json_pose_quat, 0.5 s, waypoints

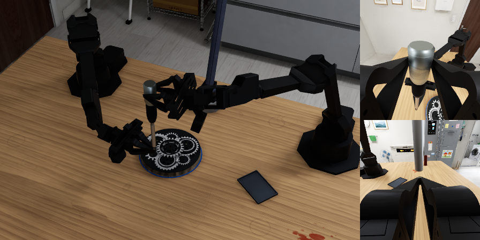R 455 1 185, 6 99 -11, 100 -6 4, 2. L 455 8 406, 8 -98 -20, -100 -8 0, 34. Camera 1323 502 1231, -66 -31 -68, -41 91 -1
{"right": {"position": [0.455, 0.001, 0.185], "rotation": [0.448, -0.532, -0.520, -0.496], "gripper": 0.002}, "left": {"position": [0.455, 0.008, 0.406], "rotation": [0.430, 0.569, -0.525, 0.465], "gripper": 0.034}}

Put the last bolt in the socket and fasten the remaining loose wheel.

{"right": {"position": [0.455, 0.001, 0.182], "rotation": [0.458, -0.543, -0.509, -0.486], "gripper": 0.000}, "left": {"rotation": [0.430, 0.568, -0.526, 0.465], "gripper": 0.024}}
